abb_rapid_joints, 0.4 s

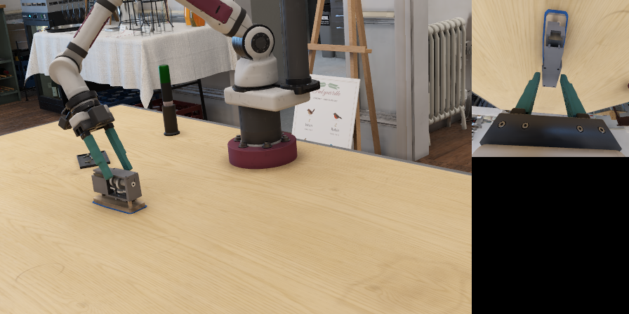R joints 19 44 94 12 71 -157, 398 -22 83, -7 50 -86, -99 -13 0, 42. Camera 1064 1154 505, -62 -73 -30, -74 66 -9
MoveAbsJ [19.2,44.5,94.1,11.8,70.9,-156.7], vmax, fine, tool0;
g_MoveTo 41.8;

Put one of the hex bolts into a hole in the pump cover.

MoveAbsJ [22.8,40.3,93.3,7.4,76.5,-148.3], vmax, fine, tool0;
g_MoveTo 12.8;
